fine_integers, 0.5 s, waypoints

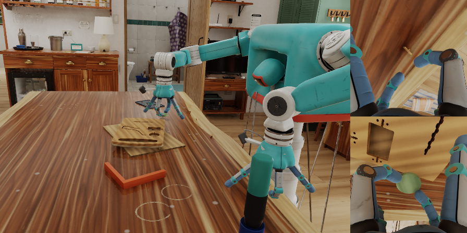R 479 -121 832, -1 0 -100, -53 -85 0, 32, tips 0 -23 111, 85 0 118, 0 23 111, -85 0 118. L 272 415 812, 0 0 -100, -16 -99 0, 25, tips 0 20 111, 97 0 108, 0 -19 111, -96 0 108. Base. Camera 577 951 1166, -13 -94 -30, -99 12 5
47926,-12098,83154,30175,-8648,-111,3200,0,-2272,11094,8472,0,11762,0,2268,11106,-8485,0,11754,27225,41550,81225,-31309,2504,23,2543,0,1982,11095,9680,0,10804,0,-1901,11082,-9638,0,10844,0,0,0

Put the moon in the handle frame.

51184,-2158,81339,31292,-2673,-4,1722,0,-1992,10987,8891,0,11389,0,1853,10903,-8870,0,11436,27196,41546,81228,-31315,2504,26,2543,0,1974,11094,9673,0,10814,0,-1928,11097,-9584,0,10801,-4,1,-2
